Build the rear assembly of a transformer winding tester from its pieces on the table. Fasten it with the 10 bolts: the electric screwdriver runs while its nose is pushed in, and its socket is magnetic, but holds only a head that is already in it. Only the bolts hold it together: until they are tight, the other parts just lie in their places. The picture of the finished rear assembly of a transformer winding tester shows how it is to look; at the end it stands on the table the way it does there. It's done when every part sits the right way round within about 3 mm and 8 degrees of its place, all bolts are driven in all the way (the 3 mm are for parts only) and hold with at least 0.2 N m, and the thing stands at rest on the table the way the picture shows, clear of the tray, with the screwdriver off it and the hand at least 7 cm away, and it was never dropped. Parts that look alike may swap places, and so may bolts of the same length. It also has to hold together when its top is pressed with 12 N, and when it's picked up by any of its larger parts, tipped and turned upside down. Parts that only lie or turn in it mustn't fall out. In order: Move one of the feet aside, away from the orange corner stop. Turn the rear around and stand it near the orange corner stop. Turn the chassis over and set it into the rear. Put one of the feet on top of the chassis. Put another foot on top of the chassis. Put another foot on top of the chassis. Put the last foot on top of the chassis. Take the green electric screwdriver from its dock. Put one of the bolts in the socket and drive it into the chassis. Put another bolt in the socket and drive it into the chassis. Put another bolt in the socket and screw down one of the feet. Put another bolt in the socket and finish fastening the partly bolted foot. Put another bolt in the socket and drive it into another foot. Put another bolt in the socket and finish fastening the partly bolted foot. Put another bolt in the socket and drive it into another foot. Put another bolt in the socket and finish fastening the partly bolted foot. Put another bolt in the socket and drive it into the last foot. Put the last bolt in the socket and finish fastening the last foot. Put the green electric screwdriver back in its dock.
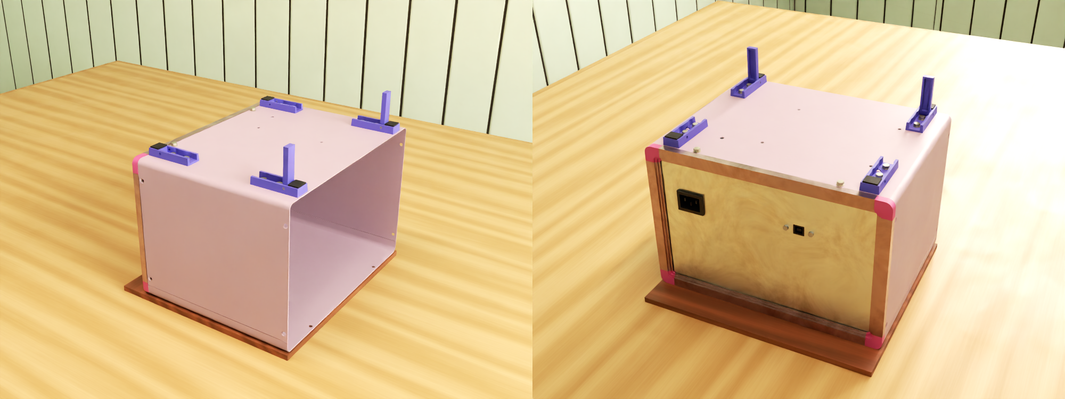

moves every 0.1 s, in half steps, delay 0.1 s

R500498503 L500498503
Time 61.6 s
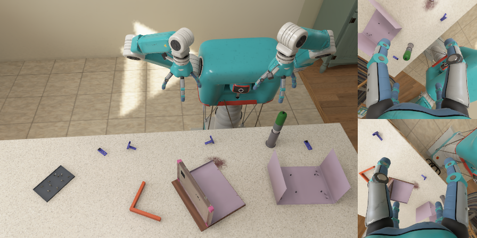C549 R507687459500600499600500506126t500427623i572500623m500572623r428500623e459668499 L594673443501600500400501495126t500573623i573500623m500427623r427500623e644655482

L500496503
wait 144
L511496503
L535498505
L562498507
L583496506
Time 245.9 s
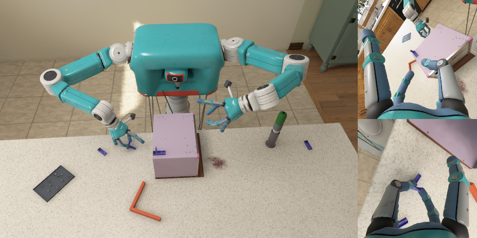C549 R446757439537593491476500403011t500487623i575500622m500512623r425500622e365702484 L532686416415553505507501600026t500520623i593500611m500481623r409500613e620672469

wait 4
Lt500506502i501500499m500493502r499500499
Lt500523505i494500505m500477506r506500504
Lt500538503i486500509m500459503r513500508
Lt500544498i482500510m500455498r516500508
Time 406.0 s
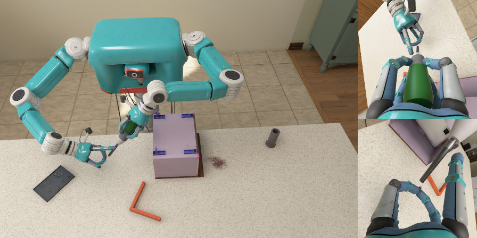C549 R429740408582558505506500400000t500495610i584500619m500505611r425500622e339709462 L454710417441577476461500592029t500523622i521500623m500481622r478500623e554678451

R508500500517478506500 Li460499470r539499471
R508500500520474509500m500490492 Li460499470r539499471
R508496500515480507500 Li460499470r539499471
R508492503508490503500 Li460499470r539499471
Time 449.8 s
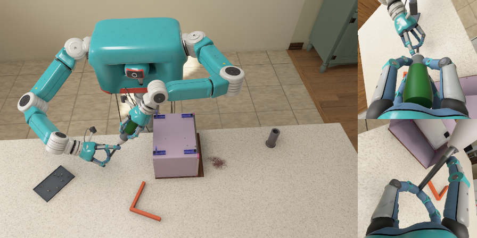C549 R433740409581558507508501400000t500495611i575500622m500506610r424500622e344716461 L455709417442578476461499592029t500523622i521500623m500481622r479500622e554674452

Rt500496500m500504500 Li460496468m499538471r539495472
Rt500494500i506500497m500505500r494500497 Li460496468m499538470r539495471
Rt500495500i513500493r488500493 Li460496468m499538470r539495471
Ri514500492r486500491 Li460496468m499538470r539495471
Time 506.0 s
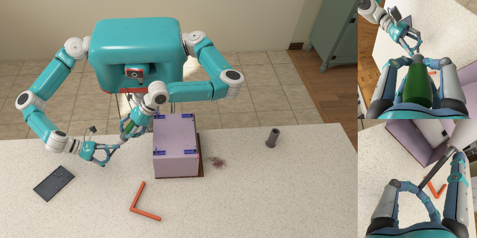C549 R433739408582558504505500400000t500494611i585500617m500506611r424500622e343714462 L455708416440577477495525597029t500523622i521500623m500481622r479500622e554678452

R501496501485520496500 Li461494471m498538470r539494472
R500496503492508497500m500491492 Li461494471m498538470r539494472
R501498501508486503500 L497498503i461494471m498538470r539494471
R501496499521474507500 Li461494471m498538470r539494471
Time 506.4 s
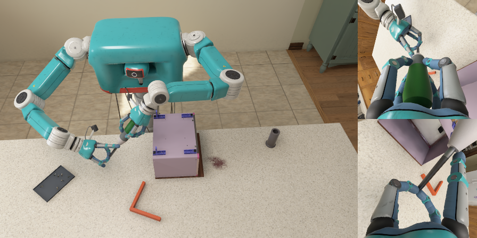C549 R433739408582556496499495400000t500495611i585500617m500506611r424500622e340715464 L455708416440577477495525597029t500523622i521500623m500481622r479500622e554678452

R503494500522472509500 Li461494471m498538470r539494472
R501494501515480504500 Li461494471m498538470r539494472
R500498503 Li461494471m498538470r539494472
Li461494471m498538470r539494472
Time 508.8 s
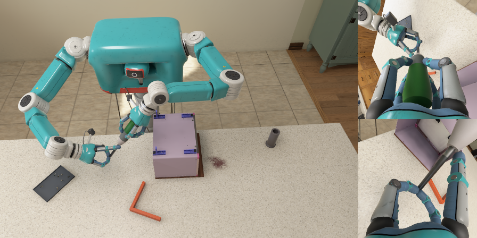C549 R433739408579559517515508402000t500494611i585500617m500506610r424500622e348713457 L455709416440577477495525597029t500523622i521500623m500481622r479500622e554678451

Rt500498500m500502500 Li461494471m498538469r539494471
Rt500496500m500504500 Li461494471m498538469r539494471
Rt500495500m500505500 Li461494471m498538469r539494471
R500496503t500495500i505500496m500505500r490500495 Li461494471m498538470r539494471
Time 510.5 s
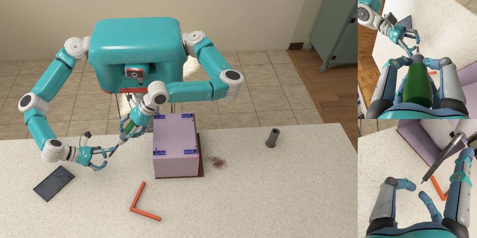C549 R429742407579559517515508402012t500488611i593500611m500512611r405500610e347713458 L455709416440577477495525597029t500523622i521500623m500481622r479500622e554678452

Li461494471m498538469r539494471
Li461494471m498538470r539494471
Li461494471m498538470r539494471
Li461494471m498538469r539494471
Li461494471m498538469r539494471
Li461494471m498538469r539494471
Li461494471m498538470r539494471
Li461494471m498538470r539494471
Li461494471m498538469r539494471
Li461494471m498538469r539494471
Li461494471m498538469r539494471
Li461494471m498538469r539494471
Li461494471m498538469r539494471
Li461494471m498538469r539494471
Li461494471m498538469r539494471
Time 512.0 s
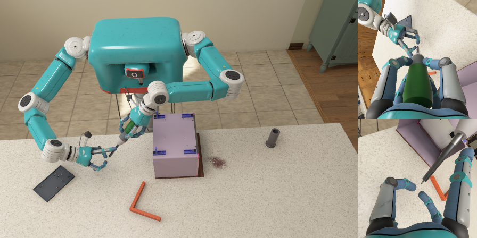C549 R429742407579559517515508402012t500488611i593500611m500512611r405500610e347713458 L455709416440577477495525597029t500523622i521500623m500481622r479500622e554678452

Li461494471m498538469r539494471
Li461494471m498538469r539494471
Li461494471m498538469r539494471
Li461494471m498538469r539494471
Li461494471m498538469r539494471
Li461494471m498538469r539494471
Li461494471m498538469r539494471
Li461494471m498538469r539494471
Li461494471m498538469r539494471
R492490500499498501500t500502499m500498499r499500499 L510488504503498500500i461494471m498538469r539494471
R475478497496496501500t500504497i501500499m500494496r501500500 L530478508507494499500i461494471m498538469r539494471
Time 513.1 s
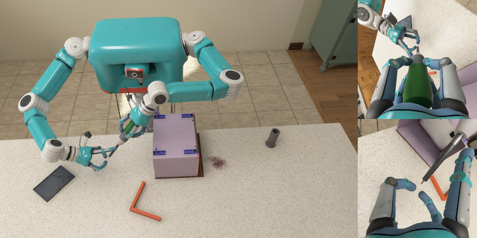C549 R429742407579559518516508402012t500488611i593500611m500512611r405500610e347713458 L455709416440577477495525597029t500523622i521500623m500481622r479500622e554678452

R468472495486490503500t500505496i498500502m500492495r504500503 L551460509513488499500i461494471m498538469r539494471
R473478498472480505500t500500501i502500498m500500501r497500497e486476500 L566444505520482497500i461494471m498538469r539494471
R477486500462470506500t500498502m500503503r494500494 L572432500524478496500i461494471m498538469r539494471
R475492497459466506500 L575430497526476495500i461494471m498538469r539494471
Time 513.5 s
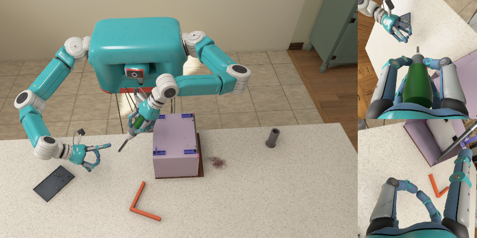C549 R423738406575564517526494404004t500491610i592500613m500508609r410500614e345710458 L467700417444580480485514598029t500523622i521500623m500481622r479500622e560674455

R475494494459466506500i506500495 L574430496523478495500i461494471m498538469r539494471
R475496494459466506500r497500497 L572434491520478495500i461494471m498538469r539494471
R473498495460464508500i503500497r497500497 L575434488520478495500i461494471m498538469r539494471
R472500497462462509500i502500498 L578438486521476493500i461494471m498538469r539494471
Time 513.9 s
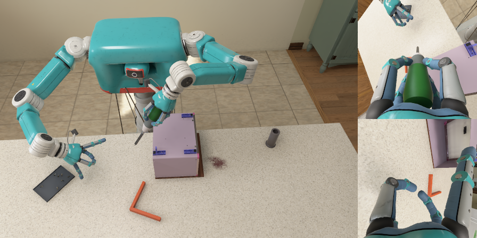C549 R417738404568572515550469420008t500489611i595500609m500511611r407500611e344707458 L483686415450585485469498595029t500523622i521500623m500481622r479500622e566666459

R472504497463462508500 L578442483524474493500i461494471m498538469r539494471
R472508497464460509500i503500497 L578452483526470492500i461494471m498538469r539494471
R470510498464460509500 L568472484526466489500i461494471m498538469r539494471
R470510498467458509500 L553496485526466489500i461494471m498538469r539494471
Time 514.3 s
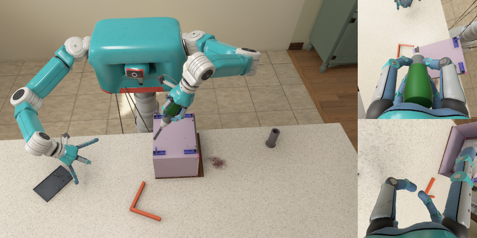C549 R411740403559580512573454449008t500489611i594500611m500511611r407500612e343706458 L500676412457590492450484585029t500523622i521500623m500481622r479500622e568659462

R469510497469458508500i502500498 L531520489523470489500i461494471m498538470r539494471
R469512497470456509500 L509536494516476490500i461494471m498538470r539494471
R470514498470456509500 L494542500510484493500i461494471m498538470r539494471
R470514498472456511500e491490503 L489534503i461494472m498538470r539494471
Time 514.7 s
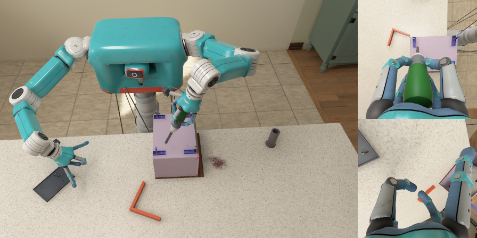C549 R404743402550586510586452486008t500489611i594500611m500511611r407500612e342705459 L505682410465593497432476570029t500523622i521500623m500481622r479500622e567659462

R468518498472454511500i502500498 L491520503i461494471m498538469r539494470e503506500
R468518495473454509500 Li461494471m498538469r539494470
R469520497474454511500 Li461494471m498538470r539494471
R470518498476452512500i502500498 Li461494471m498538470r539494471
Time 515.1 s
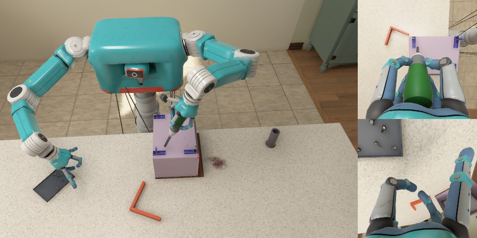C549 R397748401540591507588459525008t500489611i593500612m500511611r407500612e340703459 L504687410465594498431476568029t500523622i521500623m500481622r479500622e567660462

R472516497479452512500 Li461494471m498538470r539494471
R472516497481452512500i502500498 Li461494471m498538469r539494470
R473518498481450512500i502500498 Li461494471m498538469r539494470
R473516498481450512500i502500498 Li461494471m498538470r539494471
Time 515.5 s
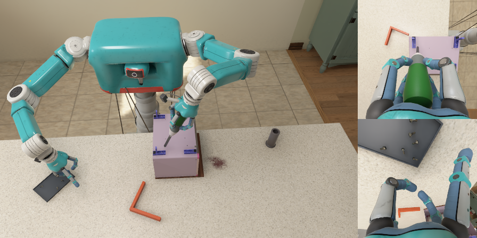C549 R390752400529595506575473560008t500489611i592500613m500511611r407500612e340703459 L504687410465594498431476568029t500523622i521500623m500481622r479500622e567660462

R473516498484450512500i502500498 Li461494471m498538470r539494471
R476516498484450512500 Li461494471m498538470r539494471
R480514497486450514500 L500496503i461494471m498538469r539494470
R480514497488450514500i504500497 Li461494471m498538469r539494470
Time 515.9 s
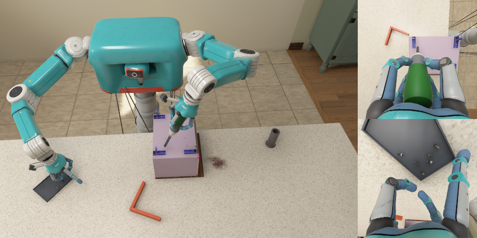C549 R385757399519598503549488586008t500489611i590500614m500511611r407500612e339703460 L504687410465594498431476568029t500523622i521500623m500481622r479500622e567660462

R483510497490450513500 Li461494471m498538470r539494471
R483508500491450514500 Li461494471m498538470r539494471
R486506500493456513500i503500497 Li461494471m498538470r539494471
R489504500496462510500i503500497 Li461494471m498538469r539494470
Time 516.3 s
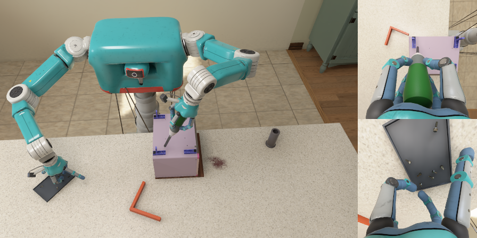C549 R381760398508600501515498599008t500489611i593500611m500511611r407500612e340702459 L504687410465594498431476568029t500523622i521500623m500481622r479500622e567660462

R490502501497470508500i503500497 Li461494471m498538469r539494470
R493498501498478507500 Li461494471m498538470r539494471
R496498501497484506500i503500497 Li461494471m498538470r539494471
R499498501i503500497 Li461494471m498538470r539494471
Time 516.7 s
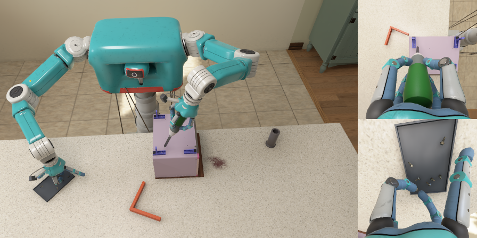C549 R379760397502600500494500600008t500489611i593500611m500511611r407500612e340702459 L504687410465594498431476568029t500523622i521500623m500481622r479500622e567660462

Li461494471m498538469r539494470
Li461494471m498538469r539494470
Li461494471m498538470r539494471
Li461494471m498538470r539494471
Li461494471m498538470r539494471
Ri505500495 Li461494471m498538469r539494470
Li461494471m498538469r539494470
Ri503500497 Li461494471m498538470r539494471
Ri503500497 Li461494471m498538470r539494471
Li461494471m498538470r539494471
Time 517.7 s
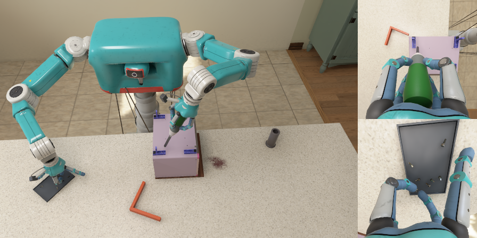C549 R378761397501600500492501600008t500489611i592500612m500511611r407500612e340701459 L504687410465594498431476568029t500523622i521500623m500481622r479500622e567660462

Li461494471m498538469r539494470
Li461494471m498538469r539494470
Li461494471m498538470r539494471
Li461494471m498538470r539494471
Li461494471m498538470r539494471
Li461494471m498538469r539494470
Li461494471m498538469r539494470
Li461494471m498538470r539494471
Li461494471m498538470r539494471
Li461494471m498538470r539494471
Li461494471m498538469r539494470
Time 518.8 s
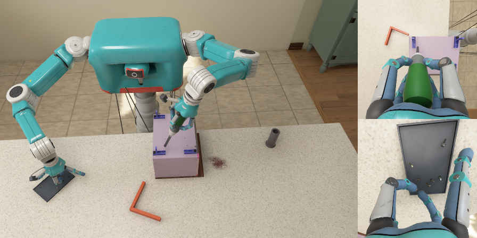C549 R378761397501600500492501600008t500489611i592500612m500511611r407500612e340701459 L504687410465594498431476568029t500523622i521500623m500481622r479500622e567660462

L499494499i461494471m498538469r539494470
L499494496i461494471m498538470r539494471
L499496493i461494471m498538470r539494471
L499496493i461494471m498538470r539494471
L497496491i461494471m498538469r539494470
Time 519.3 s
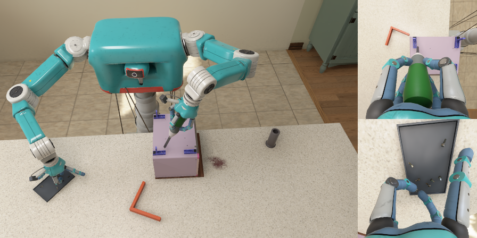C549 R378761397501600500492501600008t500489611i592500612m500511611r407500612e340701459 L504687408465594498431476568029t500523622i521500623m500481622r479500622e566660461

L499498493i461494471m498538469r539494470
L497500494i461494471m498538470r539494471
L497502497i461494471m498538470r539494471
L497502500i461494471m498538470r539494471
